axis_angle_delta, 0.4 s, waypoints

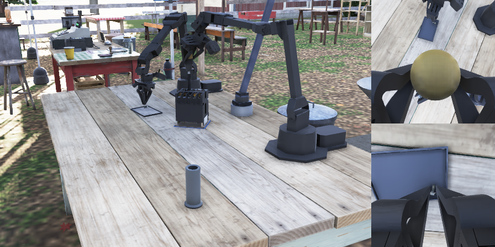R 377 -280 35, 4 1 -100, 16 -99 0, 9. L 258 -11 267, 19 -46 -87, -92 -39 1, 35. Camera 897 1484 525, -36 -88 -31, -92 39 -2

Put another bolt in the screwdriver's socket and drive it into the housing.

right position: 0.0 0.0 0.0; rotation: -0.53 0.69 0.50 0.1
left position: 0.0 0.0 -0.2; rotation: 0.95 0.32 -0.03 0.1; gripper: 2.5
